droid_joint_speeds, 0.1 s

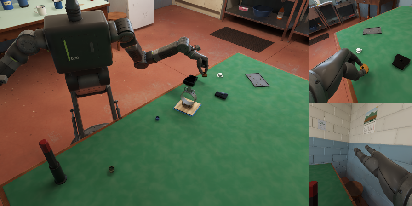R joints 13 53 6 127 23 -48 66, 527 -341 286, 74 31 -59, 67 -41 62, 49, tips 69 88 86, 34 146 93, 6 157 98, -23 147 95, -49 121 85. L joints -24 19 76 117 23 -81 58, 109 689 70, 41 11 -91, 25 -97 0, 4, tips 15 -33 124, 16 -59 126, 7 -44 64, -10 -41 57, -21 -41 52. Torso joints 248. Base. Camera 1164 9 835, -73 25 -64, 32 95 0

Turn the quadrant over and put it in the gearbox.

[0.00, 0.00, 0.00, 0.00, 0.00, 0.00, 0.00, 0.50, 0.000, 0.000, 0.000, 0.000, 0.000, 0.000, 0.000, 0.000, 0.000, 0.000, 0.000, 0.000, 0.000, 0.000, 0.000, -0.02, 0.14, 0.11, 0.09, 0.09, -0.23, 0.03, 1.00, 0.000, 0.000, 0.000, 0.000, 0.000, 0.000, 0.000, 0.000, 0.000, 0.000, 0.000, 0.000, 0.000, 0.000, 0.000, 0.000, 0.000, 0.000, 0.00]
